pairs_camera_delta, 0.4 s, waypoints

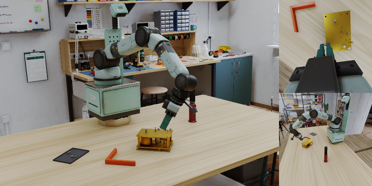R 110 148 1551, -40 87 29, 19 -23 95, 11. Camera 624, -4 -97 -23

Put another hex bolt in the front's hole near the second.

position x=+29 y=+23 z=+7 rotation rx=+1.2 ry=+2.7 rz=+6.4 grip=-11
